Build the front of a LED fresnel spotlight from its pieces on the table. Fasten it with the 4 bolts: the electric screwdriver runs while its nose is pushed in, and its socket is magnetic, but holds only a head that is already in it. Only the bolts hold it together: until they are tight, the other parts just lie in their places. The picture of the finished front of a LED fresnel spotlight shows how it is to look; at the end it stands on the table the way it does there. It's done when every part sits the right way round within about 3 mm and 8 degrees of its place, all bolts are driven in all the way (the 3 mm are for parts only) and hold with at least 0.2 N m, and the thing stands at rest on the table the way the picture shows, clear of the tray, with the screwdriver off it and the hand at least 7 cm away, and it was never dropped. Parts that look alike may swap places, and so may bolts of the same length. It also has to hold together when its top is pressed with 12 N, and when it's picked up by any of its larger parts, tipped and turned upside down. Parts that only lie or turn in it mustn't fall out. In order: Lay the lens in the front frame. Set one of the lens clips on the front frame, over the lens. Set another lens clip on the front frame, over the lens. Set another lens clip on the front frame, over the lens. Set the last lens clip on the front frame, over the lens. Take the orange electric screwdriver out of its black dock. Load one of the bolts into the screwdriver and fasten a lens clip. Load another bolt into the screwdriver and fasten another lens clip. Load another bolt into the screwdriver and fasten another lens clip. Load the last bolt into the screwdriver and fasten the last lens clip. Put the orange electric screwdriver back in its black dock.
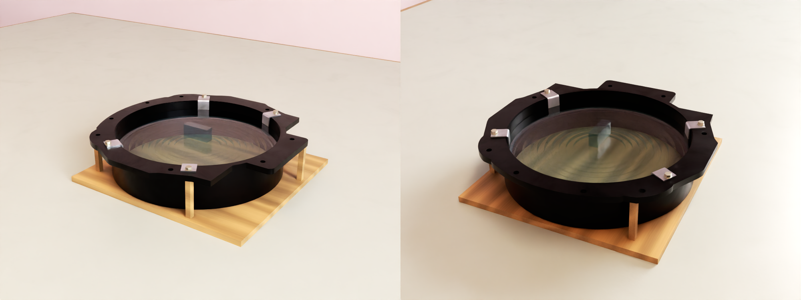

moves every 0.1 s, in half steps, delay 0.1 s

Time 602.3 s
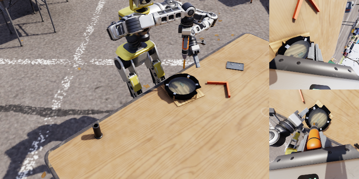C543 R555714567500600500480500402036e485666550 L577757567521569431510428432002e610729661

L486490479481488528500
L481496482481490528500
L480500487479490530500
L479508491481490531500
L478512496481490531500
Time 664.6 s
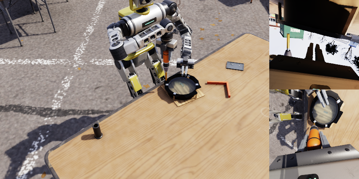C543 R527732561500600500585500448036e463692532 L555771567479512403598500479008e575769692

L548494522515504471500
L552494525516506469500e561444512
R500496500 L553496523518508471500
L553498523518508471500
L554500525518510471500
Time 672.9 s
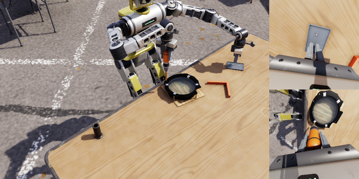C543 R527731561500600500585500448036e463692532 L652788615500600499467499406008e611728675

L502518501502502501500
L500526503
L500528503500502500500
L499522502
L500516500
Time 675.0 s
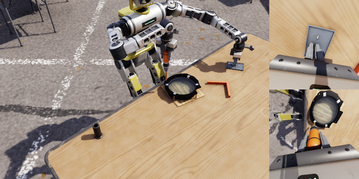C543 R527731561500600500585500448036e463692532 L652795615499600500466500406008e610731673

hold
L500500500500500500497
hold
hold
hold
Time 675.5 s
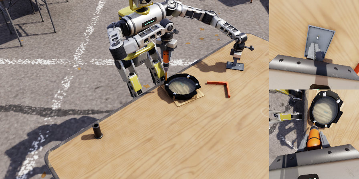C543 R527731561500600500585500448036e463692532 L652795615500600500466500406001e610731673

hold
hold
hold
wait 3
L500494500
L500488500
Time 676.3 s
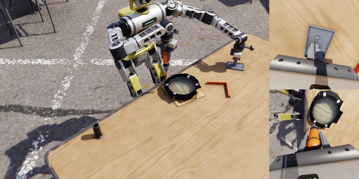C543 R527731561500600500585500448036e463692532 L652795615499600500466500406002e610731673

L500478500
L500470500
L500472500
L502480501
hold
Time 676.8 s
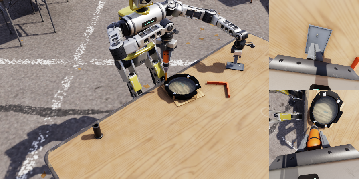C543 R527731561500600500585500448036e463692532 L652790615500600500466500406002e611729674

L500496500
hold
L500500500
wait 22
R500494500 L498496499
R502488501500502500500 L498490496499498502500
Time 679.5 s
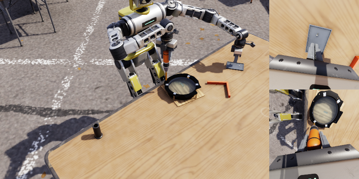C543 R527731561500600500585500448036e463692532 L652788615499600500466500406002e611728674

R508480503500508500500 L498482483493492502500
R515474504500518500500e512476507 L494476465488486503500
R522474504500526500500e514462511 L488476447484482505500
R526474505498530499500 L485480435479476507500
R528476507498534499500 L481482430478474508500
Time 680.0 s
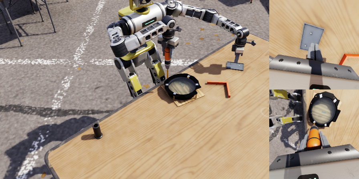C543 R530727561500600501578501438036e465687533 L650784608497600492475491404002e611728672

R529478508500534500500e525476514 L477480429478472508500
R529478508500534500500 L474480429477472510500
R529478508500534500500 L469482433477474513500
R531480506498534499500 L462482435479474514500
R531480506498534499500 L458484437479474514500
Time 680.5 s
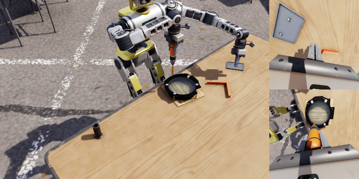C543 R538721563500600500554500416036e472681537 L644778589493595470502470404002e610730667

R531480509500534500500 L456484440478474516500
R533482510500534500500 L452484445478476518500
R534484509500534500500 L447486448478476518500
R535484507500534497500 L441486452478476518500
R532486507498534499500 L439488458480476520500
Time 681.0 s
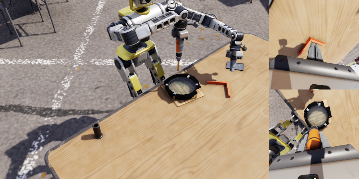C543 R547717565500600500524500403036e480677542 L631774573488586450530455416002e608734666

R531488506500532500500 L435490462480478522500
R526492505500524500500 L433490468479478524500
R518494504500516500500 L431490474479478524500
R508494503500508500500 L430492479479480524500
L430494483480482525500
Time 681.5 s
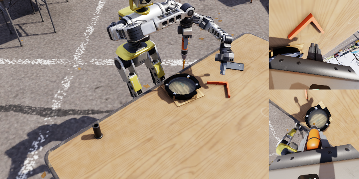C543 R554715567500600500499500400036e487674546 L613771563485572432557450434002e606741671

L429498487482482526500
R500498500 L429498490482484526500
L428496495482484526500
R500498500500502500500 L428496497481486528500
L427500499481486528500
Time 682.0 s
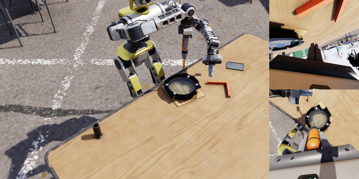C543 R555715567500600500498500400036e487674546 L594770560482555418578457454002e600749677

L428502502481488528500
L428502505481488531500
L430500509483490532500
L429500513481490531500
L429500516481492531500
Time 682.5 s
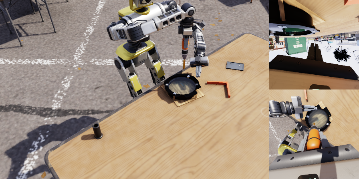C543 R555715567500600500497500400036e487674546 L574770561479534408592475470002e589761683

L431500517483494532500
L436500516484494531500
L448500515486496525500
L464502510491498515500
L479502504495500509500
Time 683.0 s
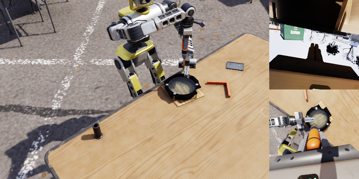C543 R554715567500600500497500400036e487674546 L557770566479513403598497479002e573770691

hold
hold
hold
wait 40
R500498500
R500506500
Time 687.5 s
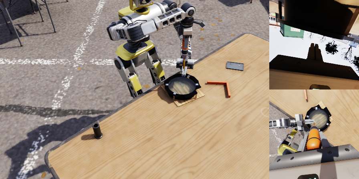C543 R555715567500600500497500400036e487674546 L555770566479511403598501479002e571771691

R503514500
R503524500
R503528500
R501526498
R500518500
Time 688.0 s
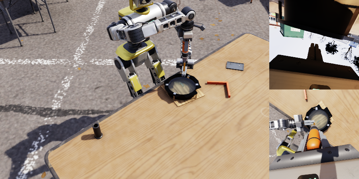C543 R555721567500600500497500400036e487677545 L555770566479511403598501479002e571771691

R500510500
R498506499 L500498500
hold
hold
hold
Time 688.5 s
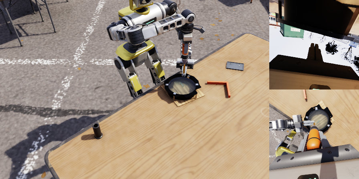C543 R555724567500600500497500400036e487678544 L555770566479511403598501479002e571771691

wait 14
R500500500
R500504500
R500506500
R500506500
R500504500500476500500
R500502500500432500500
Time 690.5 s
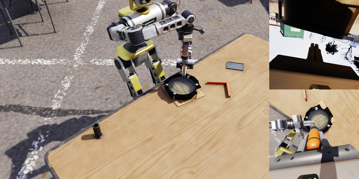C543 R555725567500600500497500400036e487679544 L555771566479511403598501479002e571771691

R499502502501404498500
R499502502501396498500e501512496
R500502500500394500500 L500496500497500500500
R500502500502392501500
R500502500502392501500
